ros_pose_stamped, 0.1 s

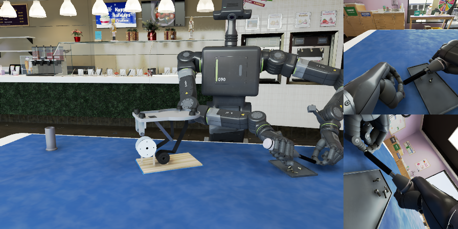R 583 169 28, 62 -5 -78, 64 62 46, 0, tips 36 65 102, 20 35 72, 6 34 71, -8 29 68, -21 28 67. L 496 302 11, 20 -53 -82, -93 -36 0, 0, tips 16 -39 106, 19 -51 108, 7 -46 62, -10 -43 56, -22 -42 51. Base. Camera 1491 -43 381, -97 -17 -20, -18 98 -1
right_pose: {position: {x: 0.5831, y: 0.1690, z: 0.0282}, orientation: {x: 0.420, y: 0.846, z: 0.123, w: 0.305}}
right_gripper: {position: 0.0000}
right_thumb: {thumb_x: 0.0358, thumb_y: 0.0649, thumb_z: 0.1019}
right_index: {index_x: 0.0197, index_y: 0.0355, index_z: 0.0719}
right_middle: {middle_x: 0.0056, middle_y: 0.0339, middle_z: 0.0715}
right_ring: {ring_x: -0.0085, ring_y: 0.0290, ring_z: 0.0675}
right_little: {little_x: -0.0209, little_y: 0.0280, little_z: 0.0666}
left_pose: {position: {x: 0.4963, y: 0.3019, z: 0.0111}, orientation: {x: 0.786, y: -0.542, z: 0.244, w: 0.167}}
left_gripper: {position: 0.0000}
left_thumb: {thumb_x: 0.0165, thumb_y: -0.0388, thumb_z: 0.1063}
left_index: {index_x: 0.0191, index_y: -0.0515, index_z: 0.1083}
left_middle: {middle_x: 0.0067, middle_y: -0.0455, middle_z: 0.0625}
left_ring: {ring_x: -0.0102, ring_y: -0.0434, ring_z: 0.0560}
left_little: {little_x: -0.0223, little_y: -0.0415, little_z: 0.0506}
base: {forward: 0.0000, left: 0.0000, turn_left: 0.000}

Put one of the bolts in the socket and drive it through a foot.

right_pose: {position: {x: 0.5810, y: 0.1721, z: 0.0283}, orientation: {x: 0.420, y: 0.846, z: 0.121, w: 0.306}}
right_thumb: {thumb_x: 0.0331, thumb_y: 0.0742, thumb_z: 0.0959}
right_index: {index_x: 0.0209, index_y: 0.0445, index_z: 0.0529}
right_middle: {middle_x: 0.0055, middle_y: 0.0419, middle_z: 0.0545}
right_ring: {ring_x: -0.0098, ring_y: 0.0439, ring_z: 0.0543}
right_little: {little_x: -0.0219, little_y: 0.0409, little_z: 0.0455}
left_pose: {position: {x: 0.4969, y: 0.2986, z: 0.0137}, orientation: {x: 0.785, y: -0.543, z: 0.247, w: 0.169}}
left_thumb: {thumb_x: 0.0187, thumb_y: -0.0487, thumb_z: 0.1013}
left_index: {index_x: 0.0221, index_y: -0.0392, index_z: 0.0983}
left_middle: {middle_x: 0.0067, middle_y: -0.0456, middle_z: 0.0624}
left_ring: {ring_x: -0.0104, ring_y: -0.0435, ring_z: 0.0559}
left_little: {little_x: -0.0219, little_y: -0.0415, little_z: 0.0509}
